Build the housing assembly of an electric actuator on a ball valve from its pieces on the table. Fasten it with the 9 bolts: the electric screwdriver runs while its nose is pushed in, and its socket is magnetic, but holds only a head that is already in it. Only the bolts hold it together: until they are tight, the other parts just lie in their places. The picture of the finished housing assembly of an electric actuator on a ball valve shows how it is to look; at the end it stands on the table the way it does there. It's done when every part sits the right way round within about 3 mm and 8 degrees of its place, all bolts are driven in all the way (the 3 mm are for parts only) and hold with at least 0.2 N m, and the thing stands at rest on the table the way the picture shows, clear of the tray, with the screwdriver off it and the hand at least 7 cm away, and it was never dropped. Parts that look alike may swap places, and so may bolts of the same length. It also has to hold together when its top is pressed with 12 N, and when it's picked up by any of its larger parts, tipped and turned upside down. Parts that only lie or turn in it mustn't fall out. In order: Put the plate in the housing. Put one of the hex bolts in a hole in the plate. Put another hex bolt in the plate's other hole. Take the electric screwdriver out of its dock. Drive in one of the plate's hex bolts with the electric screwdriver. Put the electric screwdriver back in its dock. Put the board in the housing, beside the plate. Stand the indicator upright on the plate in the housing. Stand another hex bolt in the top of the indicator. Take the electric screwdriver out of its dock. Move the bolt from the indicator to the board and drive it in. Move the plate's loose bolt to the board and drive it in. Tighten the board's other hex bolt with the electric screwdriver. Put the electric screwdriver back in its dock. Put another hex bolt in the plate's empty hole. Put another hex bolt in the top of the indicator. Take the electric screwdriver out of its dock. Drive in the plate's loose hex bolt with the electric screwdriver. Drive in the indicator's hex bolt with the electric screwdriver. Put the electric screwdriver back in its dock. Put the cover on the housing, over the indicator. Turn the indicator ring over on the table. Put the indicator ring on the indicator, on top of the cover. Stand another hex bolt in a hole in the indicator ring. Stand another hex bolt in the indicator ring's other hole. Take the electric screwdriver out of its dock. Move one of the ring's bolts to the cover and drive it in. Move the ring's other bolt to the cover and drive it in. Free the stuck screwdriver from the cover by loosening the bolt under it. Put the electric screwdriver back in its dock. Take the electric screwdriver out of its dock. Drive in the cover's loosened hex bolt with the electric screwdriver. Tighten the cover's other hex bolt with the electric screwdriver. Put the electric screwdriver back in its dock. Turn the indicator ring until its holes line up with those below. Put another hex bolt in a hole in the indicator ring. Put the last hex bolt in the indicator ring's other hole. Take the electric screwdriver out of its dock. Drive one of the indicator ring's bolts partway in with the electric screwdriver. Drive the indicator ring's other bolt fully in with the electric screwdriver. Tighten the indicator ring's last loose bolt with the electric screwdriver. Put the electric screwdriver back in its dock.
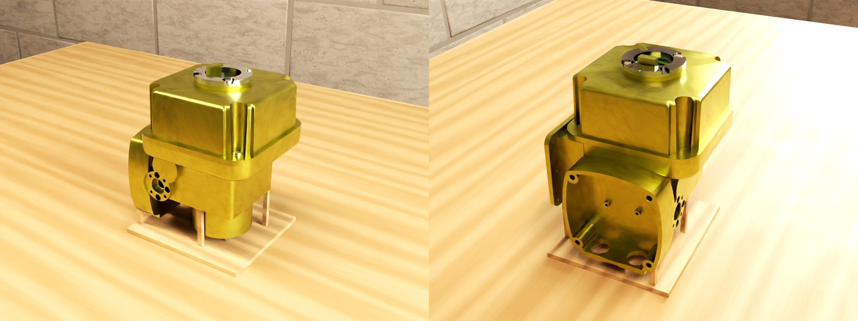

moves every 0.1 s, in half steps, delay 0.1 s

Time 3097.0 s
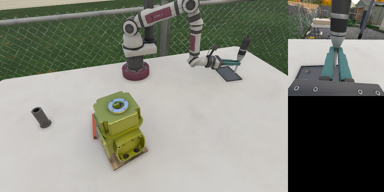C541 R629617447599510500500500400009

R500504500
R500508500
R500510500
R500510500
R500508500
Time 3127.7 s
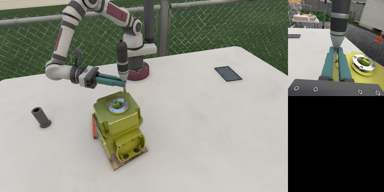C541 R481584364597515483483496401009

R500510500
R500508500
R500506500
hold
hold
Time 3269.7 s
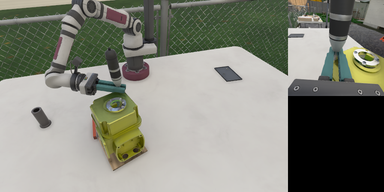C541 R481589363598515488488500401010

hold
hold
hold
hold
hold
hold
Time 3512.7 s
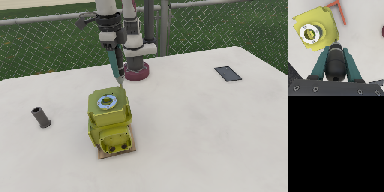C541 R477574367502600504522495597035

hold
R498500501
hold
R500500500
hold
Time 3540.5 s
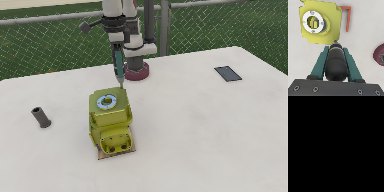C541 R477576370497600501479499598036

hold
hold
hold
hold
R500498500495500498500
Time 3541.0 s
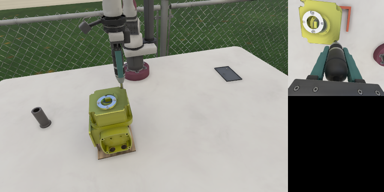C541 R477576370497600501479499598036

R498498501
R498498501492500498500
hold
R500498500493500499500
hold
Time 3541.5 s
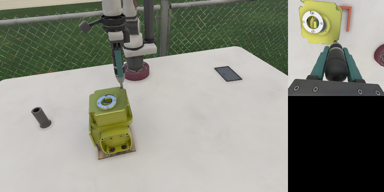C541 R477576370497600499479500598036

hold
hold
hold
hold
hold
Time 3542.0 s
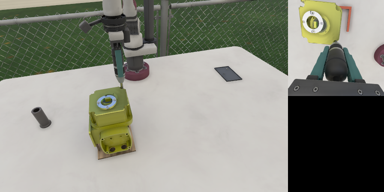C541 R477576370497600499479500598036

hold
hold
hold
hold
hold
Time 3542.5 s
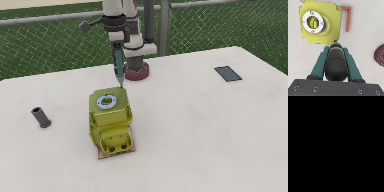C541 R477576370497600499479500598036

hold
R499498498492500498500
R499498498489500497500
R499498498
R499498498487500498500
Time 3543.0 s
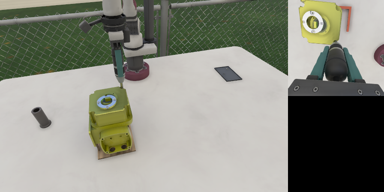C541 R477576370497600498479501598036

hold
hold
hold
hold
hold
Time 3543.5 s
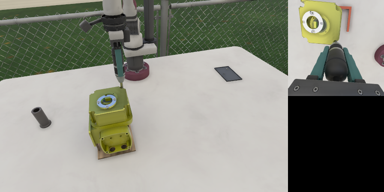C541 R477576371497600498479502598036

hold
hold
hold
hold
hold
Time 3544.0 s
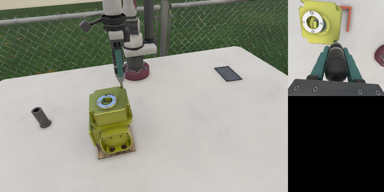C541 R477576371497600498479502598036

hold
hold
R498498496
R499498498486498496500
hold
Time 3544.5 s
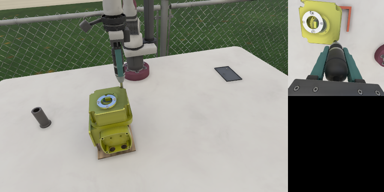C541 R477576371498600497479502598036

R499498498485500497500
hold
hold
hold
hold
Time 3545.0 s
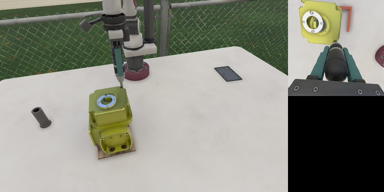C541 R477576371498600496479504598036

hold
hold
hold
hold
hold
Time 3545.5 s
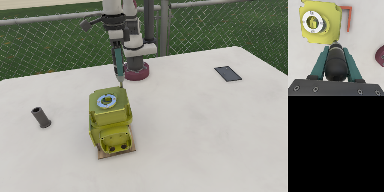C541 R477576371498600496479504598036

hold
hold
hold
hold
R500498496486498496500
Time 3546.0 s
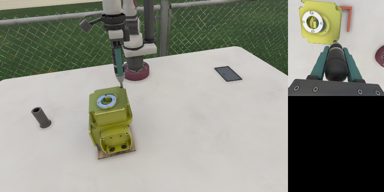C541 R477576371498600496479503598036

R500498496485498497500
R499498498485500497500
R498498496484500495500
hold
hold
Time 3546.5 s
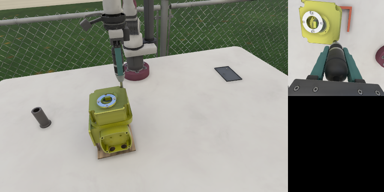C541 R477576372498600494479505598036

hold
hold
hold
hold
hold
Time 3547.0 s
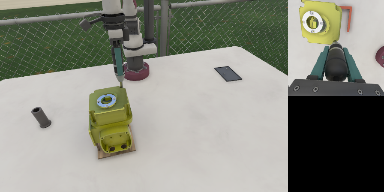C541 R477576372498600494479505598036

hold
hold
hold
hold
hold
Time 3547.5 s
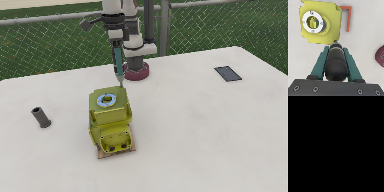C541 R477576372498600495479504598036

hold
hold
hold
hold
hold
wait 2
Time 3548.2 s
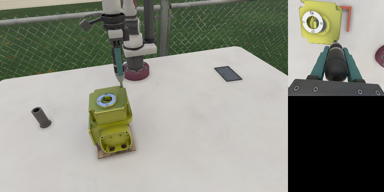C541 R477576372498600495479504598036

hold
hold
hold
hold
hold
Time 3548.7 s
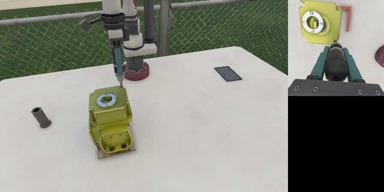C541 R477576372498600495479504598036

hold
hold
hold
hold
hold
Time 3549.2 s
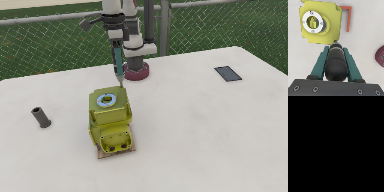C541 R477576372498600495479504598036

hold
hold
hold
hold
hold
hold
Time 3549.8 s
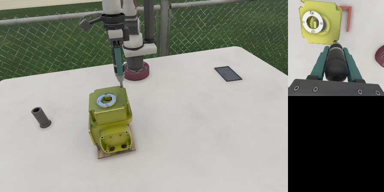C541 R477576372498600495479504598036

hold
hold
hold
hold
hold
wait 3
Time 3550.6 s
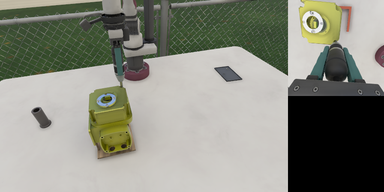C541 R477576372498600495479504598036

hold
hold
hold
hold
hold
hold
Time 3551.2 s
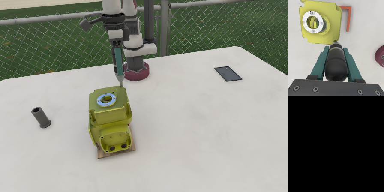C541 R477576372498600495479504598036

hold
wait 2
R501498490485498497500
R501498488490498499500
R502498487492500498500
R501498488492500498500
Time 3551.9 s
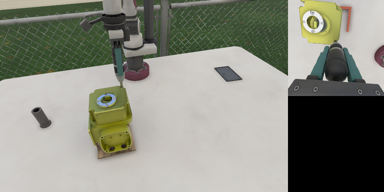C541 R477576372497600497479502598036

R501498490494500497500
R501498490496500497500
R501498490497498499500
R500500491499498498500
R499500494501500497500
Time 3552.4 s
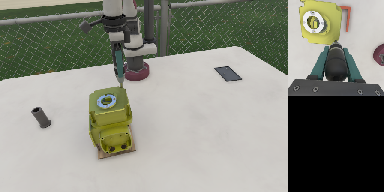C541 R477576370496600501478498598036

R502498495502500499500
R502498495502500499500
R502498495504500498500
R501498497502500499500
hold
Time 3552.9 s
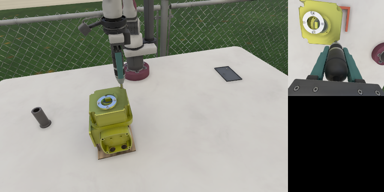C541 R477576368496600505478494597035

hold
hold
R502500499498500496500
R502500499
hold
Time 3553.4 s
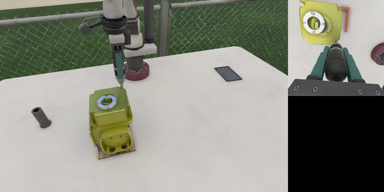C541 R477576368495600505478494597035

hold
hold
hold
hold
hold
